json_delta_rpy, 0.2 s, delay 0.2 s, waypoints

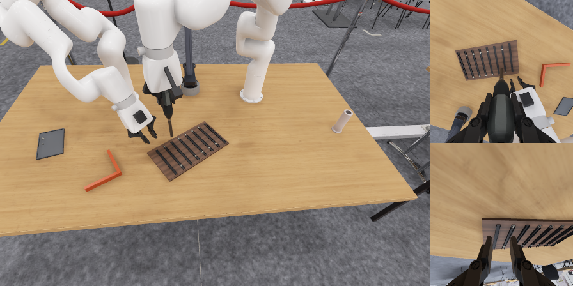R 394 -180 841, 24 37 -90, -68 72 11, 29. L 440 -84 1067, -2 1 -100, 42 -91 -2, 30. Camera 1005 -18 1514, -63 11 -77, 11 99 6

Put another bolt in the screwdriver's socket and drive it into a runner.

{"right": {"position": {"x": -6.3, "y": -79.1, "z": 11.2}, "rotation": {"roll": -3.5, "pitch": 5.7, "yaw": -17.3}}, "left": {"position": {"x": 30.1, "y": -25.2, "z": 9.5}, "rotation": {"roll": -0.3, "pitch": -0.3, "yaw": 0.0}, "grip": 0.00}}
